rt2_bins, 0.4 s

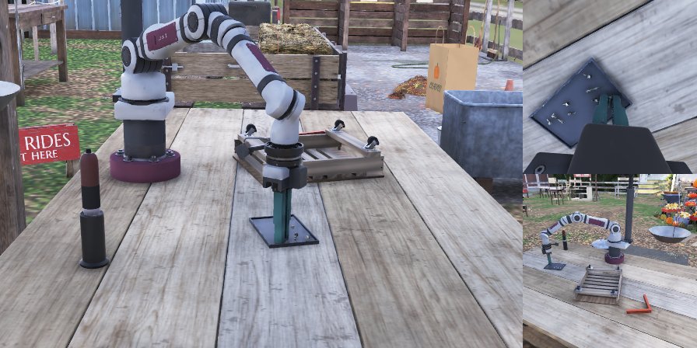R 320 -435 15, 0 0 -100, -51 -86 0, 6. Camera 271 -1607 475, 1 96 -28, 100 0 2

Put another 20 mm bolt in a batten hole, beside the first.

0 128 129 133 128 128 129 244
